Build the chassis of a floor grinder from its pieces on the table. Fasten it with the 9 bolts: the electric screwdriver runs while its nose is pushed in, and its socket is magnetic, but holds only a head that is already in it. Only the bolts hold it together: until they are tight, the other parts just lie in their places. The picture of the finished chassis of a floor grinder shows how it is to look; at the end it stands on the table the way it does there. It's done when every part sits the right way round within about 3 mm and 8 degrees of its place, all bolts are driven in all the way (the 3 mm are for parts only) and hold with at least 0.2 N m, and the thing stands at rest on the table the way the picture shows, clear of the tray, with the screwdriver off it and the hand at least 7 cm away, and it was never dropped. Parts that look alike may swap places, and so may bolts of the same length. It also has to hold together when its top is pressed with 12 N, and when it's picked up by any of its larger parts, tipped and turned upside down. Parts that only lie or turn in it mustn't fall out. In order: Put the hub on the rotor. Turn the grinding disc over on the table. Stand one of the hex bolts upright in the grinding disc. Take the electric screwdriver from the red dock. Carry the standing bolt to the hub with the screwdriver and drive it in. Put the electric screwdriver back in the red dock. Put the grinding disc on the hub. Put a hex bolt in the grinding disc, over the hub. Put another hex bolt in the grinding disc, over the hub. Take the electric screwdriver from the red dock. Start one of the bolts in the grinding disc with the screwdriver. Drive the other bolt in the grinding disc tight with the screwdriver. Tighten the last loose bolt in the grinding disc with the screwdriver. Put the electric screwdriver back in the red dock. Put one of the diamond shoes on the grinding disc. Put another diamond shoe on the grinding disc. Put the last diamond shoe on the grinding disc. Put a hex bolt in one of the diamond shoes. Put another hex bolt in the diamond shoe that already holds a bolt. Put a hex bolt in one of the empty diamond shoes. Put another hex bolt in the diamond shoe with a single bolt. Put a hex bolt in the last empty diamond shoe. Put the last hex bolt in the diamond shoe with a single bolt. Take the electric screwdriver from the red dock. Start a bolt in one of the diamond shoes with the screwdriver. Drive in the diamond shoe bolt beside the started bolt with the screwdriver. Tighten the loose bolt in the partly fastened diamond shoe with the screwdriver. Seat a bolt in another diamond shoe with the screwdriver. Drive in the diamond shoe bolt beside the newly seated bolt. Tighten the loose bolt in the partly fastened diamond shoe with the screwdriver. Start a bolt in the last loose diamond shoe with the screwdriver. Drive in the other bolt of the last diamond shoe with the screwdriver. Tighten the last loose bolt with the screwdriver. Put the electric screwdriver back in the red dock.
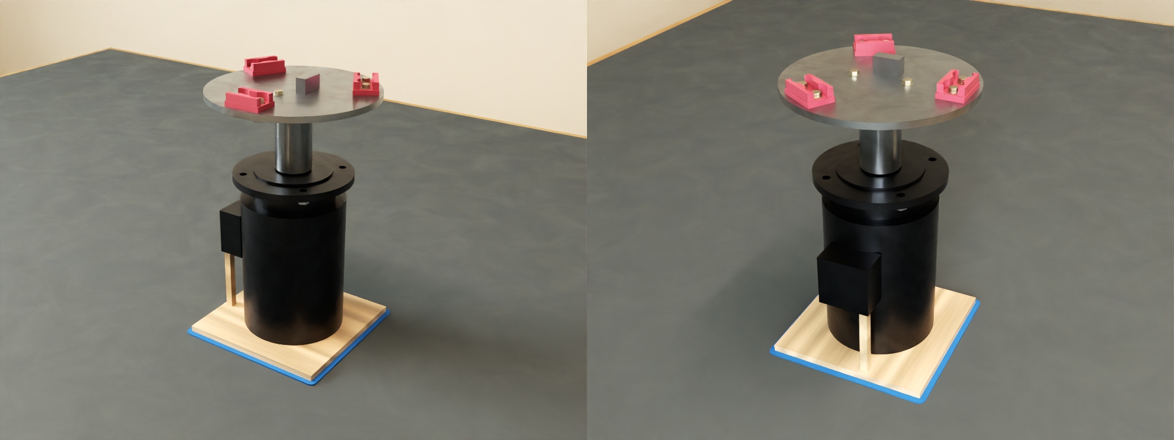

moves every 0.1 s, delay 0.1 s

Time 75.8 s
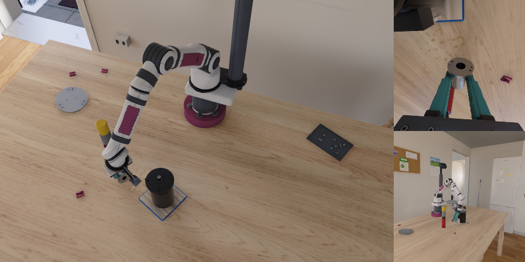C555 R436764391482594528429507430027

R504483499509474498500
R504483499509474498500
R505483499509474498500
R506483499510474498500
R506484497510475498500
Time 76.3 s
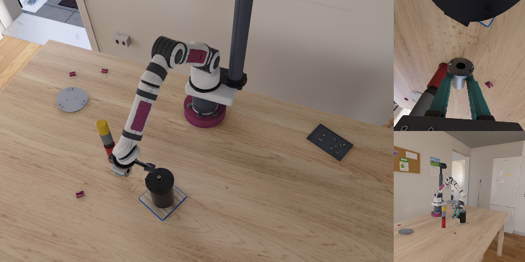C555 R439755390470590532470523407027

R508484496511475498500
R509484496511475498500
R511483496512475498500
R512484496512475498500
R512485495512476499500
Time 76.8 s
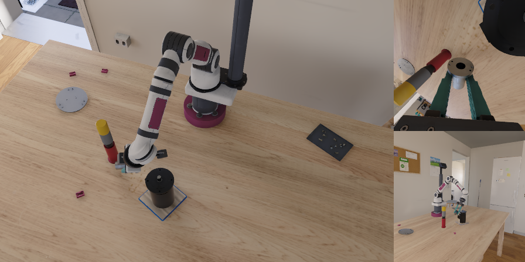C555 R444747388458585533515542411027

R513486495513476499500
R513486494514476498500
R513487494514477498500
R513488494514477498500
R514489495515477499500
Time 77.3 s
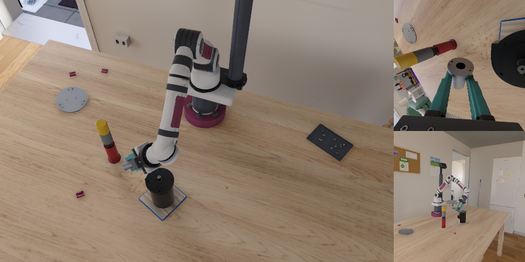C555 R450740385446578531551560438027

R513490495515477499500
R513490495516477499500
R513491495516478499500
R513492494516478500500
R513492494517479500500
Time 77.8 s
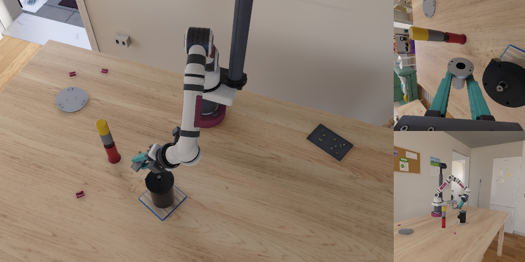C555 R457735383435571528568570478027

R513493494518479500500
R512494494518479501500
R511494495519480501500
R510495496520481501500
R509496497520482502500
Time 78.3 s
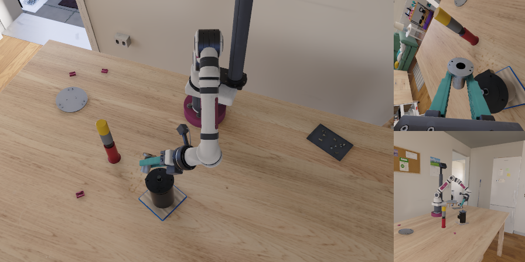C555 R463731380424560523564569533027

R508496497520482503500
R507496497521483503500
R507496497522484503500
R507497497523484503500
R507497497523485503500
